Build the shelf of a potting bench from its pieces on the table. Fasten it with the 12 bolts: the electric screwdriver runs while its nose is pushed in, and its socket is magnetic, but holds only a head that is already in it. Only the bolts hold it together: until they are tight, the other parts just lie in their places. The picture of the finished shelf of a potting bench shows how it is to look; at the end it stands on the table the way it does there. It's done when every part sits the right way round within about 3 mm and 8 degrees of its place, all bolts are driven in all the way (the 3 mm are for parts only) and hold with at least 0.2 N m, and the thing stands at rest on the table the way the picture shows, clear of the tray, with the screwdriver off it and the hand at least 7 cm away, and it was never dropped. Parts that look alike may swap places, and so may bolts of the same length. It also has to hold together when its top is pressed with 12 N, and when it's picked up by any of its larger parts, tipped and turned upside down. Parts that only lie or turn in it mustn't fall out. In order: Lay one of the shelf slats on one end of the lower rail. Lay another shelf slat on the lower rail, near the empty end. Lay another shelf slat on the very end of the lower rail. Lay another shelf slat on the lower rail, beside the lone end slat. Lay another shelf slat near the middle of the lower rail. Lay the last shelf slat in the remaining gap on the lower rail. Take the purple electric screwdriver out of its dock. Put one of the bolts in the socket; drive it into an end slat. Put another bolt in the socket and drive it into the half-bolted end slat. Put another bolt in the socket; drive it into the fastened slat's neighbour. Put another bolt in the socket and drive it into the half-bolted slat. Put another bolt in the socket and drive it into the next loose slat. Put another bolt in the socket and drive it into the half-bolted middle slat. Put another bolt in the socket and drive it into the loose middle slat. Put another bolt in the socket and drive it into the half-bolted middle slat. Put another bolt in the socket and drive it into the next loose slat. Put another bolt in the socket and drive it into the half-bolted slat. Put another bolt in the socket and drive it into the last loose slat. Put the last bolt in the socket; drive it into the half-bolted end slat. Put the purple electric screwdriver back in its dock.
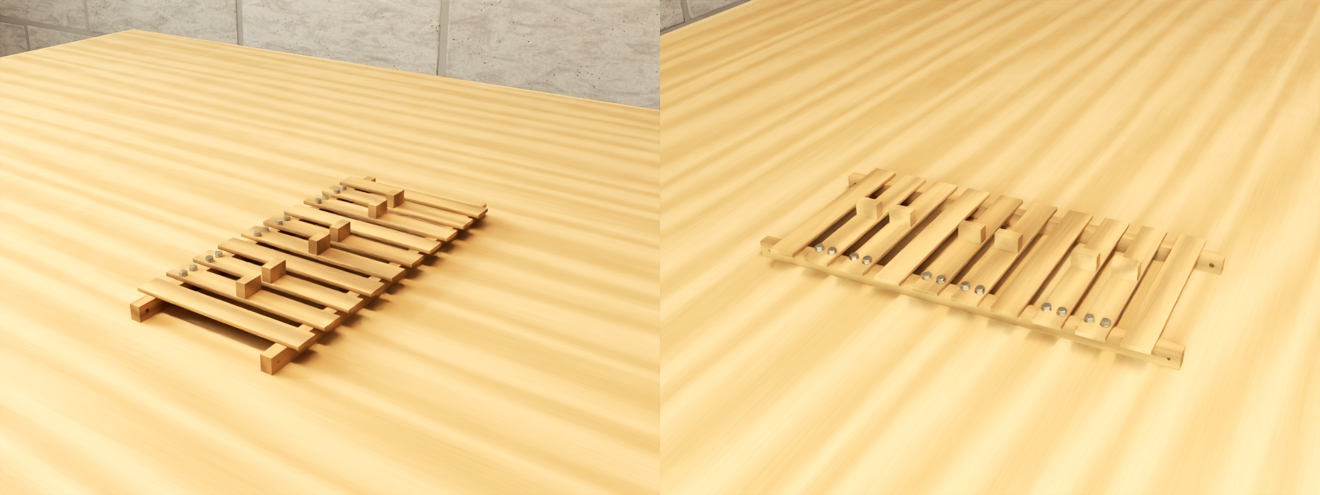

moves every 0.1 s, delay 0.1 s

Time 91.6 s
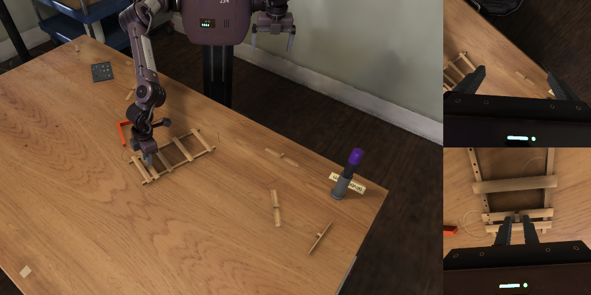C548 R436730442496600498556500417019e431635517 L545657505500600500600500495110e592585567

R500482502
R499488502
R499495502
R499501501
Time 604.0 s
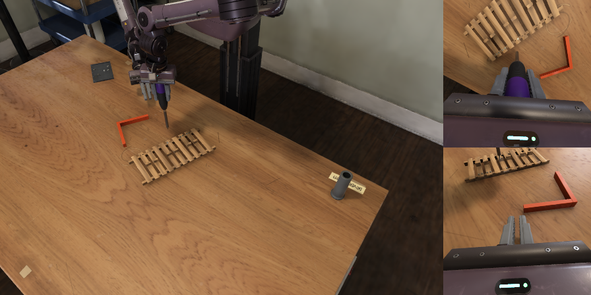C548 R423727526525553419405497469008e389627616 L451688476500600500401500510031e512587448

R467501537515498506500 L506507488499503500500
R467501537515498506500 L503506494
R467500536515499507500 L502505498
R467499535515499507500
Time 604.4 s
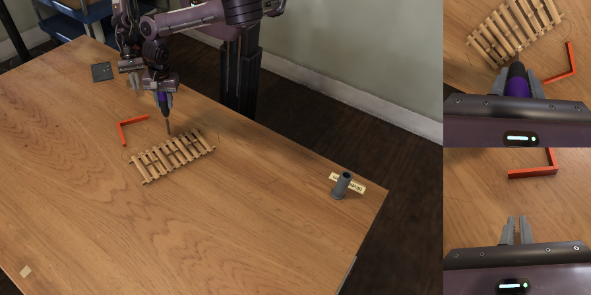C548 R408727542520572434406495466008e396614629 L453691471500600500401500514031e514589446

R467499535515498506500
R467500537516498506500
R467500537516498506500
R466500537516498507500
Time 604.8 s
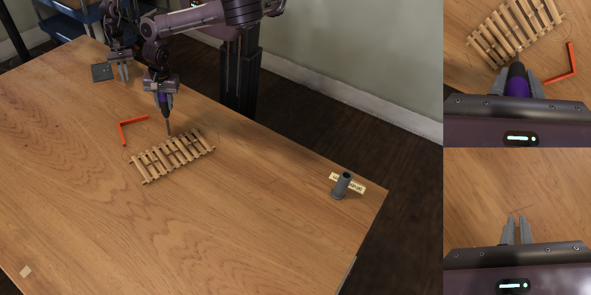C548 R394727558514587453407495463008e401607635 L453692471500600499401500514031e514589445

R466500537516498507500
R466500538516499506500
R466501538516498506500e498504498
R466501537516498506500 Le498498501
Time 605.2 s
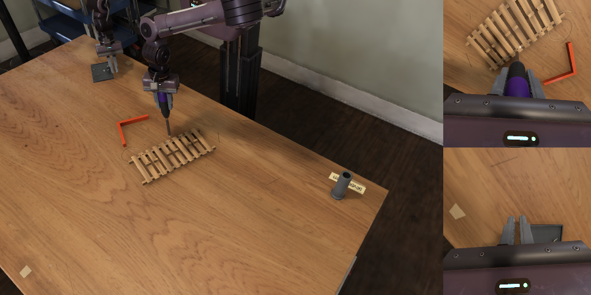C548 R378727575506597475409496459008e403605635 L453692471500600499401500514031e514589445

R467500536515498505500e493507494
R470500531514498505500
R475501526512499504500
R481502521509499503500
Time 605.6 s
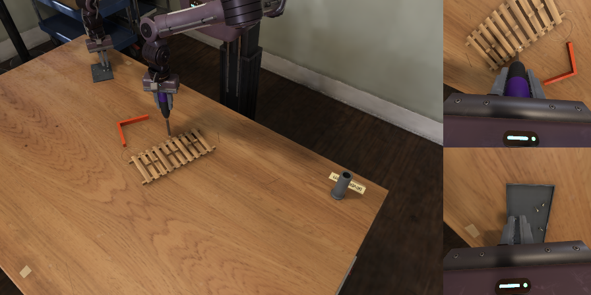C548 R364728590500600497410499456008e401607634 L453692471500600499401500514031e514589446

R487505516507499503500
R494506508
R498505503502500501500
hold
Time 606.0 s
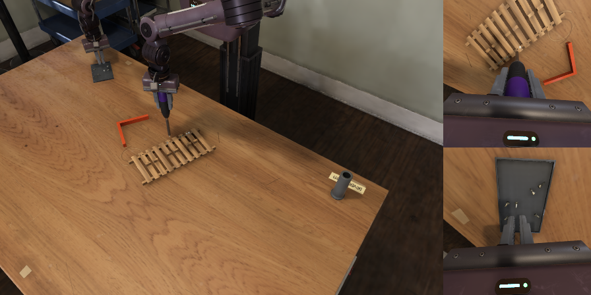C548 R359730596497600506411500455008e398609632 L453692471500600499401500514031e515589446

hold
hold
hold
hold
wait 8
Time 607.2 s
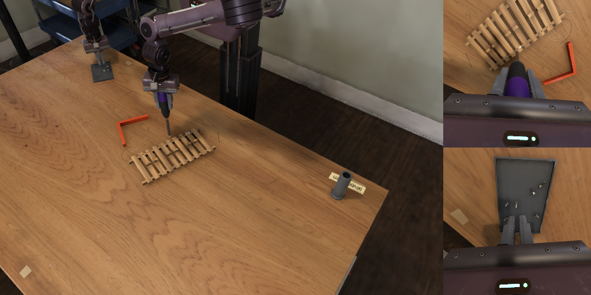C548 R359731596497600506411500455008e398610631 L453692471500600499401500514031e515589446

hold
hold
hold
hold
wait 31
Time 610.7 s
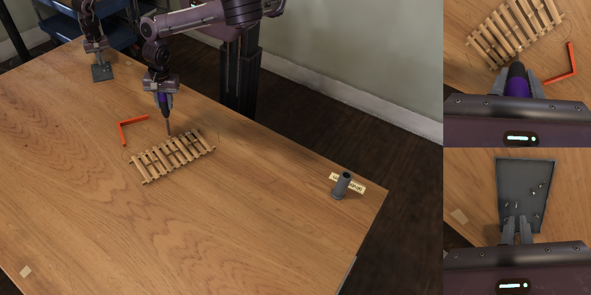C548 R359731596497600506411500455008e398610631 L453692471500600499401500514031e515589446

hold
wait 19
R501500500 L501499500
R502501500500499500500 L501502500
R503504499500498500500 L501505499
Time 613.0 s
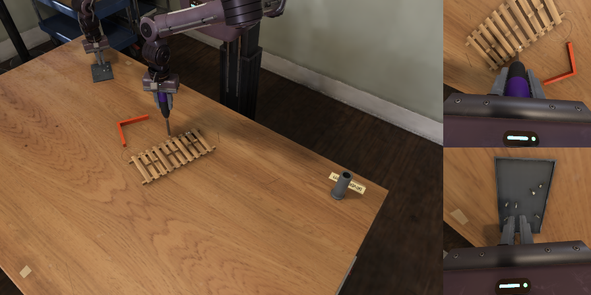C548 R359731596497600506411500455008e398610631 L453692471500600499401500514031e515589446

R503508497500497500500 L501507499
R503510496500497500500 L501508499
R503510497500497501500 L501507500
R502508499 L501506500
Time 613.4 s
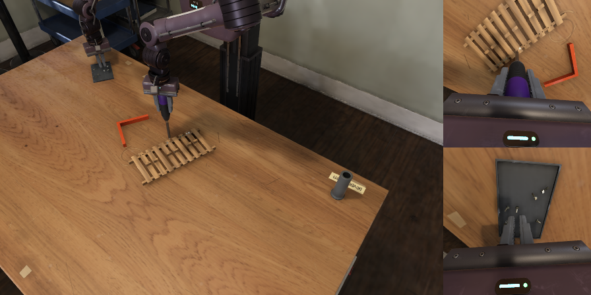C548 R359734595497600506412501452008e396611629 L452695470500600499401500514031e514591445

R502506500 L502504500
R501505500 L502502501
R501503501 L502501501
R502501501500500500503
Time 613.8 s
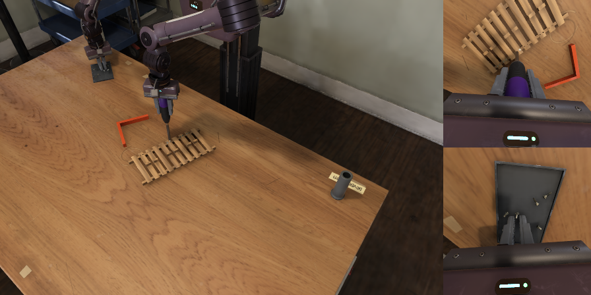C548 R360738594496600506413500450008e395613628 L452698470500600499401500514031e513592445

R502500500499500500503 L501500500
R501499500499500500503 L501500500
R501498500500500500503
R501498500500500500496
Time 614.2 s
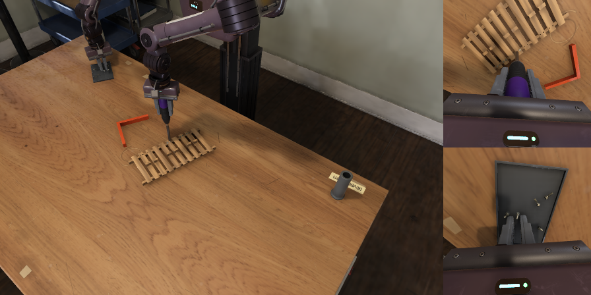C548 R360739594496600506413500450011e395613628 L452699470500600499401500514031e513593445

hold
hold
hold
hold
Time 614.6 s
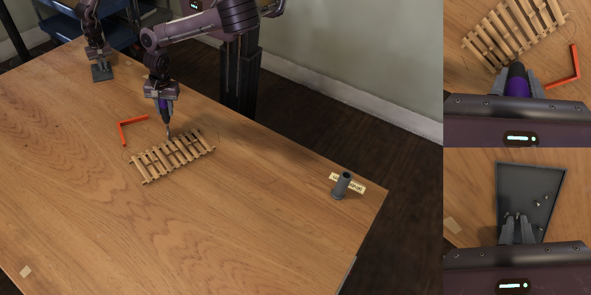C548 R360738594497600506413500450005e395613628 L452699470500600499401500514031e513593445

R501499500
hold
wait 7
R501499500 L502500500
R501499498
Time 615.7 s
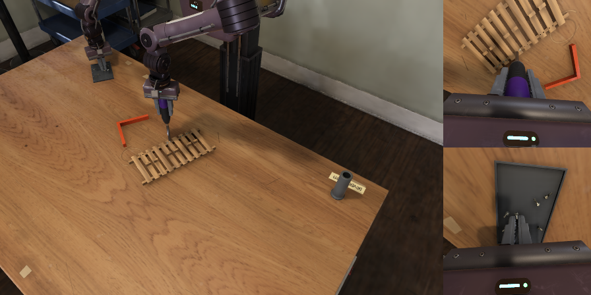C548 R360738594497600506413500450003e395613628 L452699470500600499401500514031e513593445

R501499497 L501501500
R502499496
R502499496 L502500501
R502499496 L502500501
